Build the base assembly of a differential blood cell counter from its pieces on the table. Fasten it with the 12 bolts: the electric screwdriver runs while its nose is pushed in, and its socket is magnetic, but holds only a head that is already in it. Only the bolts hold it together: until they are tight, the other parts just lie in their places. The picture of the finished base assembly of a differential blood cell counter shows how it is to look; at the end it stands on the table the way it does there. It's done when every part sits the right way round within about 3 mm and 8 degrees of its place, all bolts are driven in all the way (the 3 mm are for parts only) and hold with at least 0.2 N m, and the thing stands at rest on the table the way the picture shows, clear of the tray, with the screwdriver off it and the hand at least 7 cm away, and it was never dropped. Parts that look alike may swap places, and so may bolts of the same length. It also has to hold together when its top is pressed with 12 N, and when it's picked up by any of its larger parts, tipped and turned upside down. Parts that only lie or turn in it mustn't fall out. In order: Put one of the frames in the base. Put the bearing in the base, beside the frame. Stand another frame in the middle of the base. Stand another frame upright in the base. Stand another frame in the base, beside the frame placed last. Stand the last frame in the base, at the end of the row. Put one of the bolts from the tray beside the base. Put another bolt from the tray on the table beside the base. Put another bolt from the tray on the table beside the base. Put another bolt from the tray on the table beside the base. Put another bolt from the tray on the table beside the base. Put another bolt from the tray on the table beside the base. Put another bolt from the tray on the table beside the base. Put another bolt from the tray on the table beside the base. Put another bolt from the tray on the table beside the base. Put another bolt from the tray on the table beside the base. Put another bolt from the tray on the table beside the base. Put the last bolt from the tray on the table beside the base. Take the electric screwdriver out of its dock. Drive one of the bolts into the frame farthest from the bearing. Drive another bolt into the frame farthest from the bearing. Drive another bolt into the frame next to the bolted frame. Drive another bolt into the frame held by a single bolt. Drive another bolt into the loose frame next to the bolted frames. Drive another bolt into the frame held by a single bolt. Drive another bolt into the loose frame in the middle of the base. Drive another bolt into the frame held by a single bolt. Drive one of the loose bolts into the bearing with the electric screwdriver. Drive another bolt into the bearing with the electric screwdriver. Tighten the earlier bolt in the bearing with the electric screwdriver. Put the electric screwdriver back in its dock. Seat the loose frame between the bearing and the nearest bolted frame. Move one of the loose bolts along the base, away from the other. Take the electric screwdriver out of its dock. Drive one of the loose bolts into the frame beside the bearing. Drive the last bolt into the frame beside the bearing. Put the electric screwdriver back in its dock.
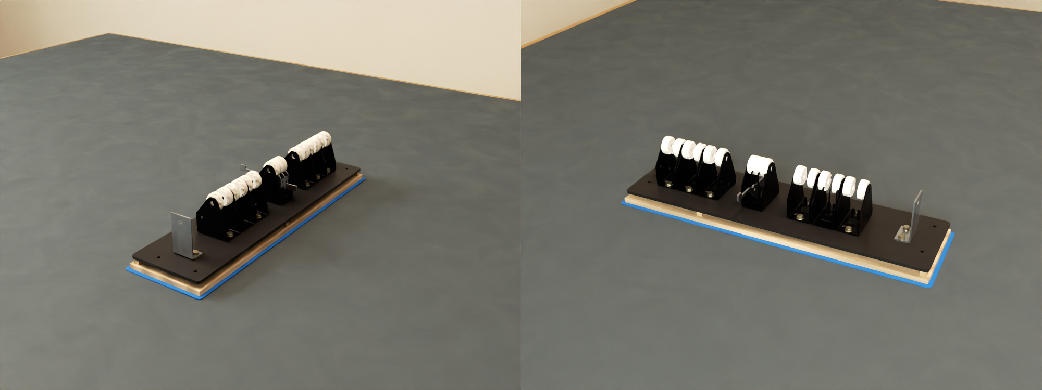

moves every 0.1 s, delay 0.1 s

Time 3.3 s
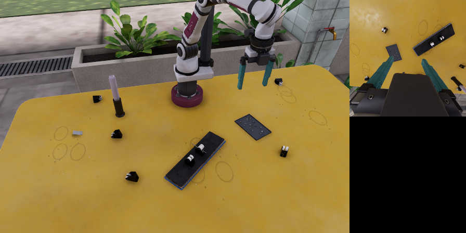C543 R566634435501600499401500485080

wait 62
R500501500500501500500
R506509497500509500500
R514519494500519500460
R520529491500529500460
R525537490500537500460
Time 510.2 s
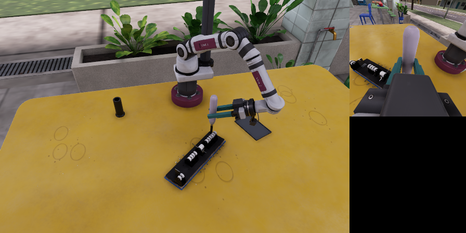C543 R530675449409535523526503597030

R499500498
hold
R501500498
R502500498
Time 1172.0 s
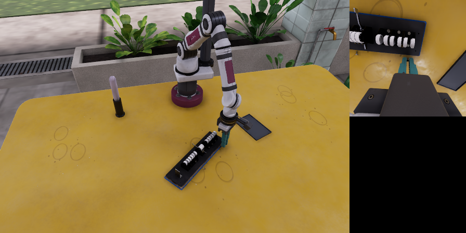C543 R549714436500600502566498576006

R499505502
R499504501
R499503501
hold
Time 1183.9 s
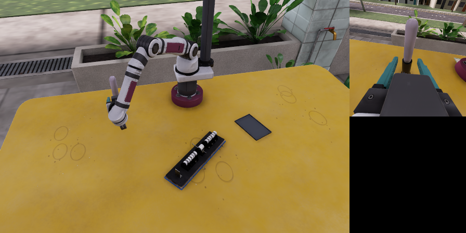C543 R428681487475534591597502526047

R494499521
R496499516
R497500511
R498500507
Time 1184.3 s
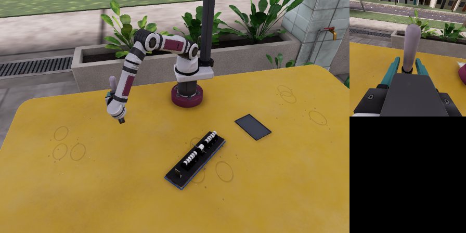C543 R425680495475535591597502526044

R499500505
R500500503
R500500502
R500500502
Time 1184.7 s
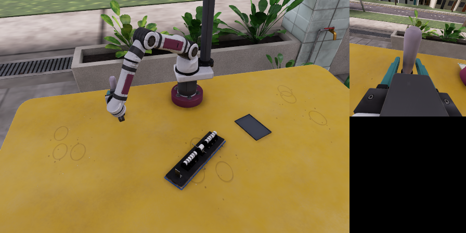C543 R424680498475534591597502526044

R500500502
hold
hold
R500499500500500500460
R500499500500500500460
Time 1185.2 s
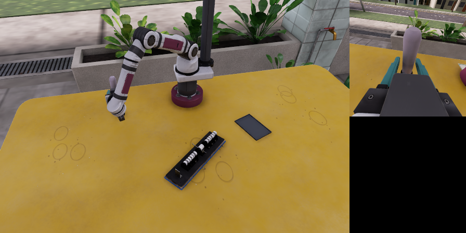C543 R424680498475534591597502526044

R500500500500500500460
hold
R499500500500500500469
hold
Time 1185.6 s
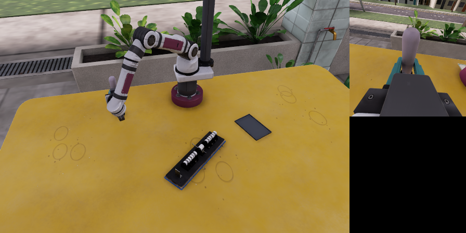C543 R425680498475534591597502526030

hold
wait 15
R500498500
R500489500
R501477501
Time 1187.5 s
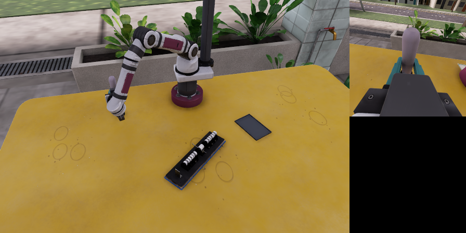C543 R424678498475535590597502526030

R500465501
R499457501501500501500
R499455501
R499458499501499499500
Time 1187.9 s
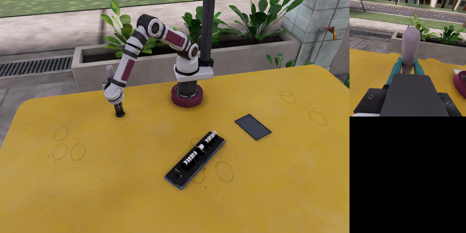C543 R424661499475535590596502526030

R497465491500496496500
R494473482499491492500
R494486471498485487500
R495497462498481484500
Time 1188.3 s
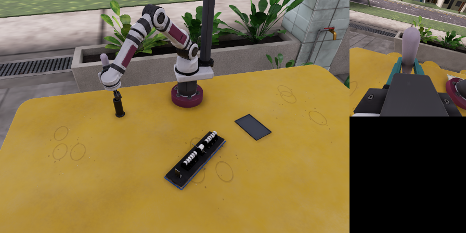C543 R422650491468541585592491539030

R496503457498479482500
R498507454498478482500
R500510452498477483500
R503513452499477483500
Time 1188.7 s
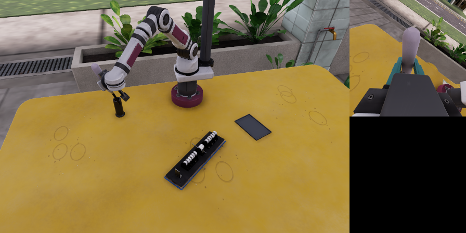C543 R421653471455554571569470566030

R509514451500477483500
R513515449500477483500
R516516450500476484500
R520517451500476485500
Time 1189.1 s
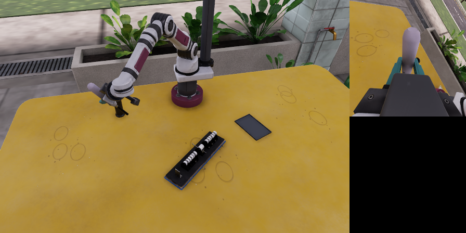C543 R426659449448565555533456584030

R525518452501477485500
R529517452502477486500
R532516452502476486500
R535516454502477487500
